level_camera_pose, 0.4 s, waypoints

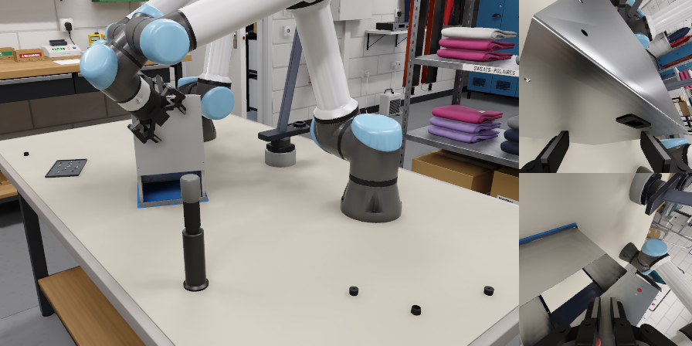R -281 301 1354, 72 47 -51, 66 -69 29, 13. L -220 299 1147, 32 61 73, 66 -69 29, 85. Camera 1275, 0 35 94, 100 0 0
R430575589572547449566431529013 L445575537532561573566431529085

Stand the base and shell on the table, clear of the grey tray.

R431576587571549449567431527013 L445578538531560574566431528085
